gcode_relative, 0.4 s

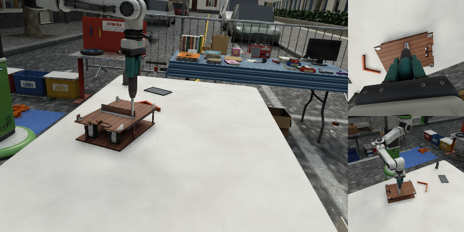R 786 -307 1018, 0 0 -100, -30 -95 0, 32. Base. Camera 1051 -1332 1266, -9 93 -36, 99 13 7

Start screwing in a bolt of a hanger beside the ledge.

G91 G1 X0.0 Y0.0 Z0.0 A0.0 B0.0 C0.0 S0.0
